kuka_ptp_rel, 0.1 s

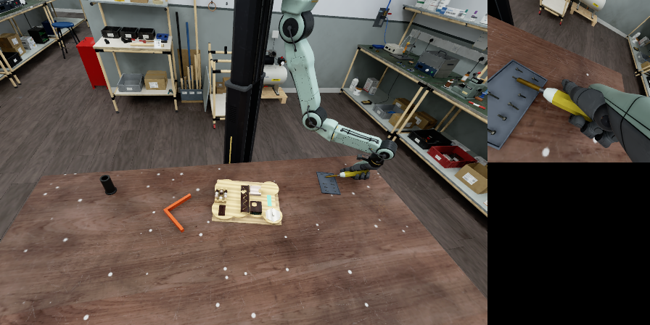R joints 7 23 70 11 -100 -112, 585 -53 767, 10 -40 -91, -28 87 -41, 0, tips 80 115 95, 28 41 85, 6 39 69, -16 37 60. Torso joints 686. Base. Camera 347 -1039 1592, -28 68 -68, 89 45 9

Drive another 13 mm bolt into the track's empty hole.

PTP_REL {A1 0.15, A2 -0.77, A3 1.26, A4 -0.06, A5 -0.49, A6 -0.28}
